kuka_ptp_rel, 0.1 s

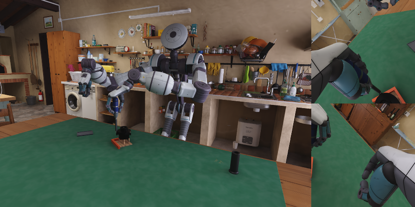R joints 76 47 -32 91 63 -79 0, 825 -336 305, 0 0 -100, 91 42 0, 0, tips 24 46 134, 27 71 136, 8 54 93. L joints 90 22 -67 93 48 -72 35, 800 -97 240, 2 -2 -100, -86 50 -3, 26, tips 21 -34 153, 33 -80 154, 9 -82 154. Torso joints 482. Base. Camera 1669 665 531, -86 -46 -21, -48 88 2

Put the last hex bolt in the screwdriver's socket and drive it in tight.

L: PTP_REL {A1 0.06, A2 0.01, A3 0.05, A4 0.04, A5 0.05, A6 -0.09, A7 -0.01}
L: GRIP(11.7)
